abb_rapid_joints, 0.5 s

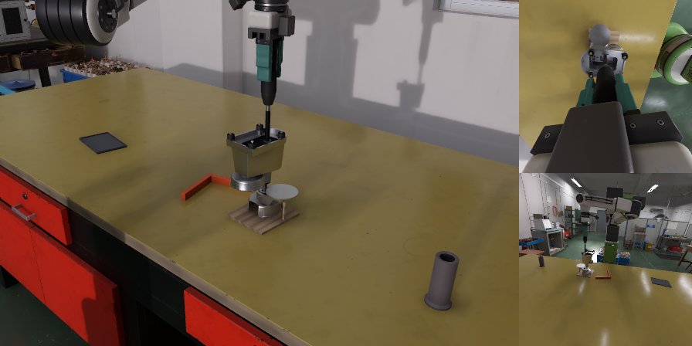R joints -29 99 80 119 -103 -94 -16, 632 -181 1102, 0 0 -100, -97 -25 0, 33. Torso joints 429. Base. Camera -114 -842 1346, 67 61 -43, 68 -73 2
MoveAbsJ [-29.2,99.3,80.1,119.1,-103.0,-93.9,-15.6], vmax, fine, tool0;
g_MoveTo 32.6;
Set_torso [428.7];
Set_base [0.0,0.0,0.0];

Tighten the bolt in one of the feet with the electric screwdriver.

MoveAbsJ [-26.9,89.1,74.8,119.5,-96.8,-103.5,-17.7], vmax, fine, tool0;
g_MoveTo 0.2;
Set_torso [439.7];
